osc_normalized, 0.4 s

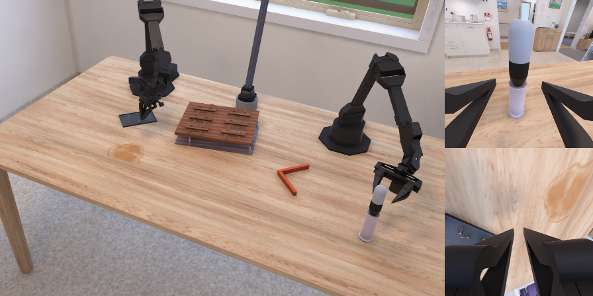R 400 -300 77, 35 -28 -89, 94 12 33, 13. L 525 666 142, 92 -27 -29, -28 -96 0, 62. Camera 1721 614 1085, -74 -31 -59, -42 91 4

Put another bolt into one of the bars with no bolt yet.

[-0.106, -0.409, -0.152, -0.213, 0.375, 0.272, 0.60, 0.000, 0.000, 0.000, 0.000, 0.000, 0.000, -0.89]
